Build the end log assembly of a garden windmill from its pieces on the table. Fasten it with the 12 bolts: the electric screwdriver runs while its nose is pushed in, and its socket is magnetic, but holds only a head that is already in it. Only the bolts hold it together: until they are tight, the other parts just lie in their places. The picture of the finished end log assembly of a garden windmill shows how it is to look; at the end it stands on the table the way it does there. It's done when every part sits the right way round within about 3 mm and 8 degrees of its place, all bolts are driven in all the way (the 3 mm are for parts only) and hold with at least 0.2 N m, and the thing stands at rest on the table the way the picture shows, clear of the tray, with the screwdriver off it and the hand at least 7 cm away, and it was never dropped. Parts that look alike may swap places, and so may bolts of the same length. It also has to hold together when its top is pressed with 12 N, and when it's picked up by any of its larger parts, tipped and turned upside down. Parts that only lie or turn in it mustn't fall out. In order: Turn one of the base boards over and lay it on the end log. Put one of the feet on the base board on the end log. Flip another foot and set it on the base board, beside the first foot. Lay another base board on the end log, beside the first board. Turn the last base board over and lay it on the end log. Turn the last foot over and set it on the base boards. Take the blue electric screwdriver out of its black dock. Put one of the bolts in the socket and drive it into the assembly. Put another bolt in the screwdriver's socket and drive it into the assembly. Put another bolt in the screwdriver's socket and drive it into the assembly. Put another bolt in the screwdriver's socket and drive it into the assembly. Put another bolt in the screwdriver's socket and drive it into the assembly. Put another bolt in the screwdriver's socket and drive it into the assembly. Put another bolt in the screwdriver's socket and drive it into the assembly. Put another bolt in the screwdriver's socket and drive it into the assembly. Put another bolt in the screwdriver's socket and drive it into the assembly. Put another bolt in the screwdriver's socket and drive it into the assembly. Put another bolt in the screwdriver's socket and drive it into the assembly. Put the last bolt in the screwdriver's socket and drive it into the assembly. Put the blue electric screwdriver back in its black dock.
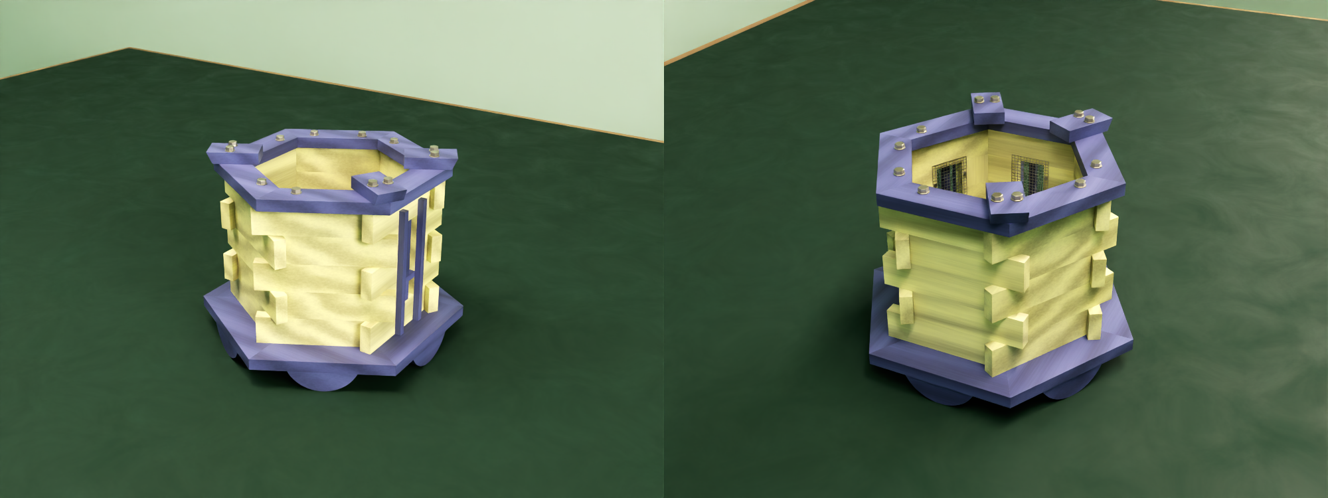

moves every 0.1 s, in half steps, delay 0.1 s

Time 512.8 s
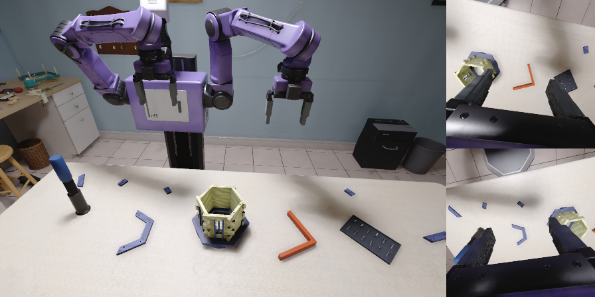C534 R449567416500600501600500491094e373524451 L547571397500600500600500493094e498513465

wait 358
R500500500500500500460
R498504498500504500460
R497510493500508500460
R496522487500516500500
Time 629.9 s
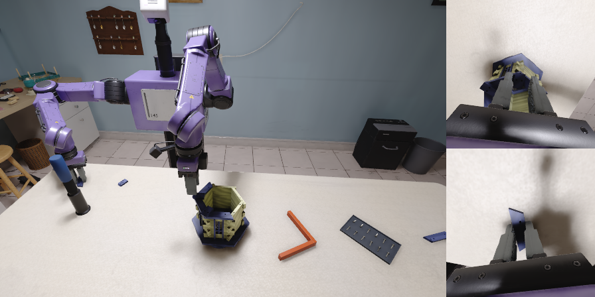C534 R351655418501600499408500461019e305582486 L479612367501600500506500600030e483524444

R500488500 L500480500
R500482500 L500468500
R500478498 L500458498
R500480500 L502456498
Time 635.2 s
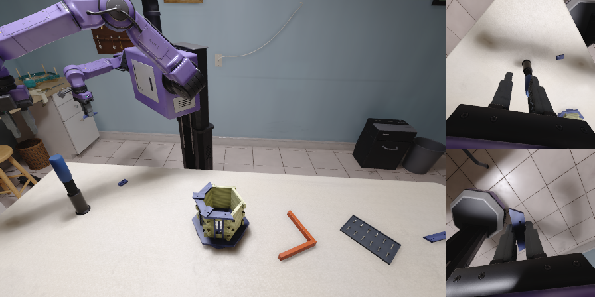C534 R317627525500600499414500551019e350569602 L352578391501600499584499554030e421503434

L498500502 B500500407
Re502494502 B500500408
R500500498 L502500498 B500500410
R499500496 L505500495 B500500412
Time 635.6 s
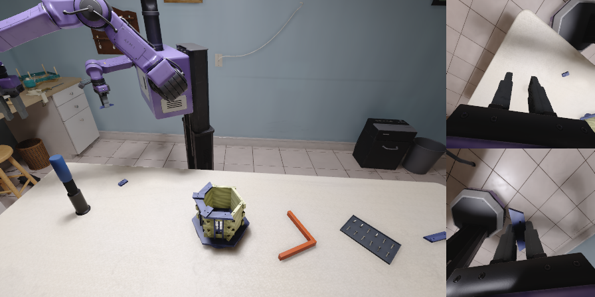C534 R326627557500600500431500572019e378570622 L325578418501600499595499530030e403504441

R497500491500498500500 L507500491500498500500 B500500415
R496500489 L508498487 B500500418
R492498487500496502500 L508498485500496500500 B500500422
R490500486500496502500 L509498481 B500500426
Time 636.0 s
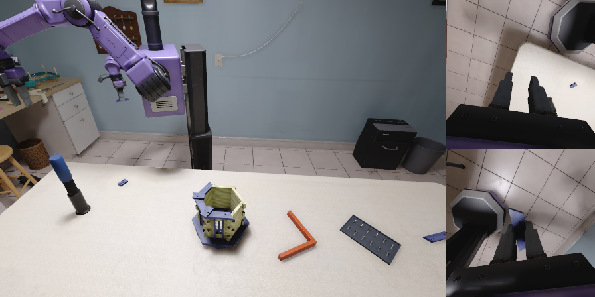C534 R341627581500600500449500586019e406568634 L308578447501600499600499508030e390503451

R486498484500494500500 L510500477502494500500 B500500431
R484500483500494500500 L508500473 B500500437
R483498481500494500500 L508500471500494500500 B500500443
R481500481500494500500 L507500469500494500500 B500500448
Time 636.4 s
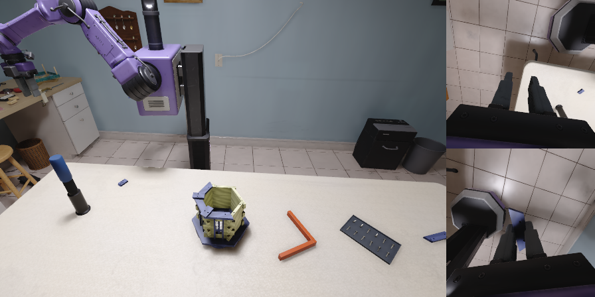C534 R355627597499600500464500593019e427567638 L300578470501600499600499491030e381502460

R479498481500494500500 L509500467500492500500 B500500454
R479500481500494500500 L507500467500492500500 B500500460
R477500478500494500500 L508500463500492500500 B500500467
R475500478500492500500e461488506 L506500460500494500500 B500500474
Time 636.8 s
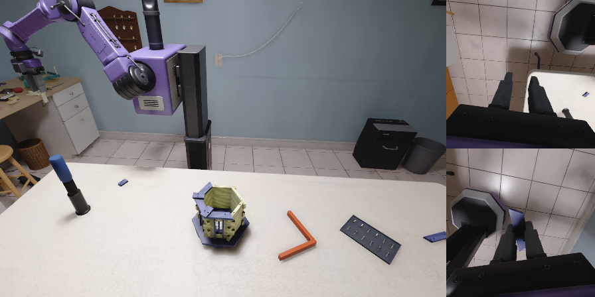C534 R364627604499600500473500596019e439564640 L297578483501600499598499482030e377501467

R473498478500492500500 L506500458500492500500 B500500481
R471498477500492502500 L504500458500492500500 B500500489
R469498477500492502500 L507500457500492500500 B499500495
R471500477500492500500 L506500458500492500500 B495500499
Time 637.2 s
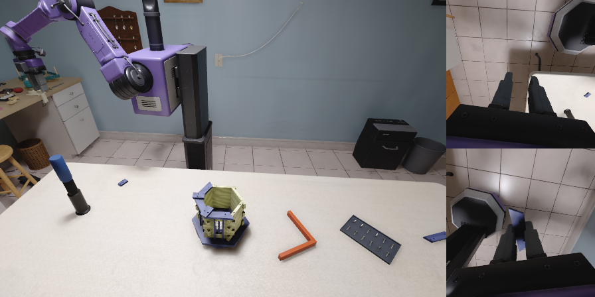C534 R366627605499600500475500597019e440562641 L297578485500600499598499480030e376500468

R477500480500492500500 L507500465500494500500 B487500500
R486498486 L506498477500494500500 B478500501
L508496485 B468500500
B460500500
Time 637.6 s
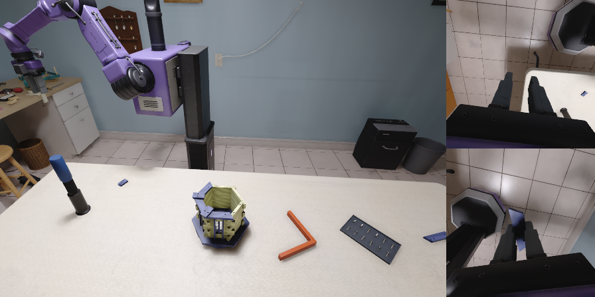C534 R365627601500600500470500596019e438559641 L301579479501600499599499484030e382498465

B451500499
B445500500
B438500499
B433500499
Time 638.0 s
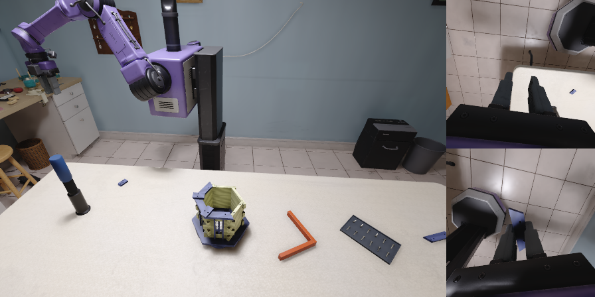C534 R383627598499600500470500596019e456558638 L320578475501600499599499485030e400498462

L502498502 B428500499
B425500499
B423500499
B423500499
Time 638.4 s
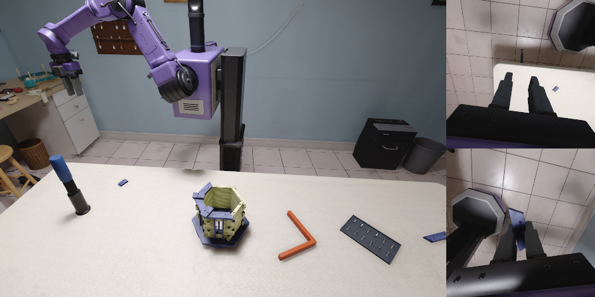C534 R411627594499600500471500596019e484558634 L348578471501600499599499484030e427498458

B423500500
L501500496 B425500499
L500500498 B427500499
L500500500 B432500499
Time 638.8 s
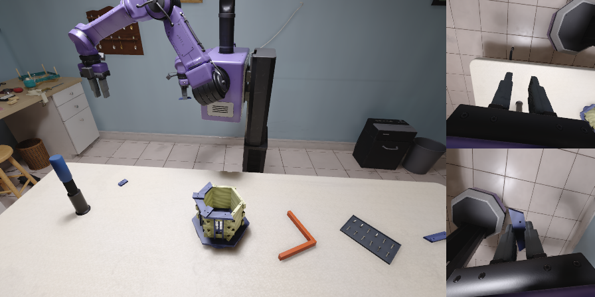C534 R442627589499600500471500596019e514558628 L378578466501600499599499484030e457498453

B436500500
B443500499
B449500499
B457500499
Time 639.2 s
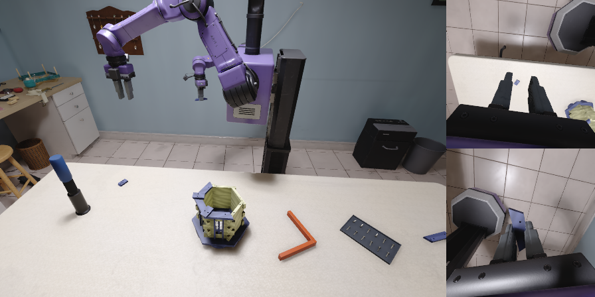C534 R467627585499600500471500596019e540558624 L403578462500600499599500484030e482498448

R496502499 L496502497 B465500500
B474500500
B484500500
B493500501
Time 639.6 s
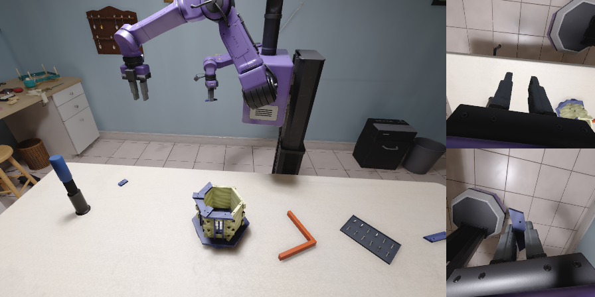C534 R482627582499600500471500596019e554558622 L418578460500600499599500484030e497498446

R494500499 L496502497 B499500504
R489500494500498500500 L497502491500498500500 B500500511
R484500487500494500500 L504500476500496500500 B500500521
R477498478500492500500 L510498461500492500500 B500500530
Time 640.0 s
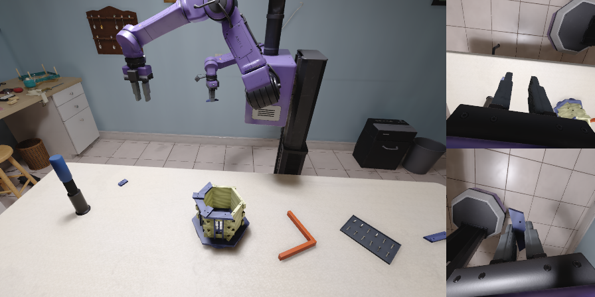C534 R482627581499600500470500595019e554558621 L419578458501600499599499485030e499498445

R472498471500490500500 L513498451500490500500 B500500539
R469498467500490500500 L512502449500490500500 B500500546
R469500467500490500500 L513502451500490500500 B500500554
R474500470500490500500 L515500456500492500500 B500500560
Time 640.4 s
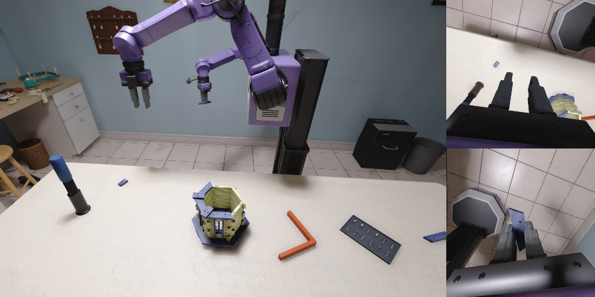C534 R469627568499600500456500590019e534555619 L425578437500600499600500500030e505497437

R478500470500492500500 L518498458500492500500 B500500567
R482498471500492500500 L520500461500492500500 B500500572
R484500469500492500500 L522500465500492500500 B500500578
R486500472500492502500 L521500469500492500500 B500500582
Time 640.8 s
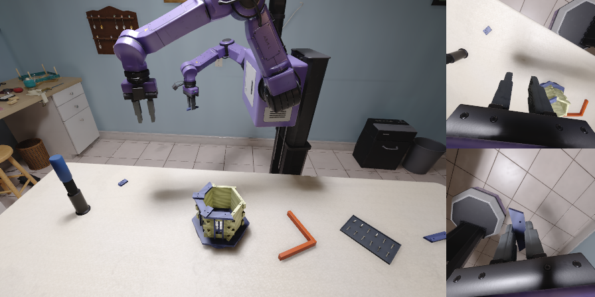C534 R453627545500600500437500577019e503552608 L440578407500600499597500522030e517495425

R488500474498494502500 L520500475500494500500 B500500586
R491498476498494502500 L519500479500494500500 B500500588
R495498481 L517500484 B500500590
R498498488500496500500 L514498488500496500500 B500500591
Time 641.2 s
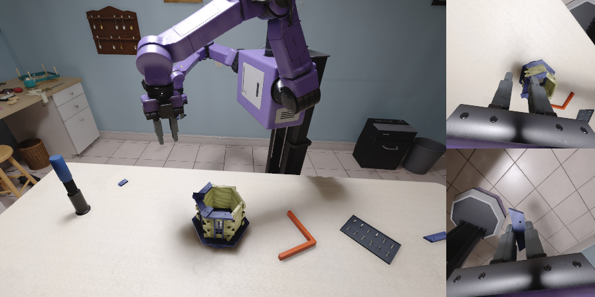C534 R440627513499600499418500557019e473550587 L465578377501600500588500548030e534494416

R499500492 B500500592
R501500494 L507500497 B500500591
R502500498 L502500500 B500500589
R501500504 L498500502 B500500586
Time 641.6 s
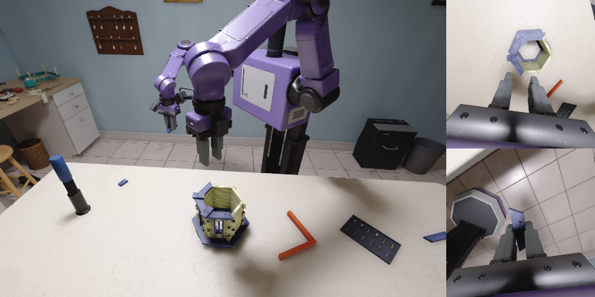C534 R437627480500600499406500534019e449549560 L497578356500600500572500570030e553494411

R500500510500502500500 L491498505500502500500 B500500583
R498500514500504500500 L487498506 B500500578
R495500517 L481500507500504500500 B500500573
R495500521500506500500 L477500507500506500500 B500500567
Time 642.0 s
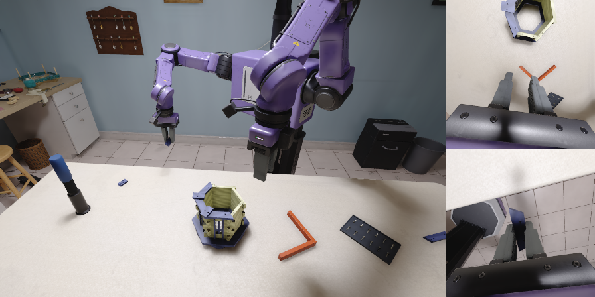C534 R441627453500600499401500512019e435550533 L528578344500600500554500584030e570494411

R492500525500506500500 L471500508500506500500 B500500562
R490498527500508500500 L467498507500508500500 B500500554
R487498530500506500500 L463500506500508500500 B500500547
R487500534500508500500 L459500506500508500500 B500500538
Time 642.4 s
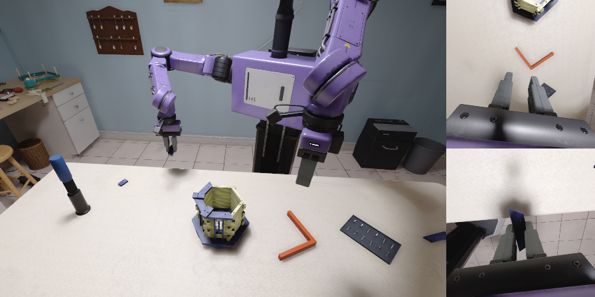C534 R447627436500600499400500498019e429551515 L548578341501600500542499591030e581495413

R484500536500508500500 L455500505500508500500 B500500530
R484500538500510500500 L451500505500510500500 B500500521
R482500540500510500500 L449498504498510500500 B500500513
R482500540502510500500 L448500506500510500500
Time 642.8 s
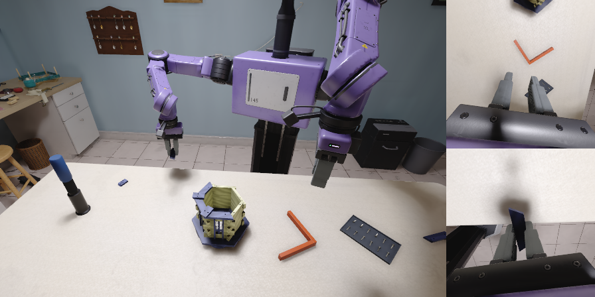C534 R449627431500600499400500493019e427553510 L554578341501600501538499592030e584496414

R484500538502510500500 L453498505498508500500
R487500532502508500500 L461500506500508500500
R490500523500506500500 L473500502
R496500514 L486500500500504500500
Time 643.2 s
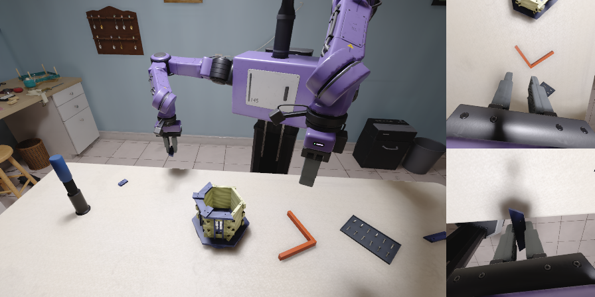C534 R447627436500600499400500498019e429557517 L547578341501600500542500591030e582498414

L494500499
hold
hold
hold
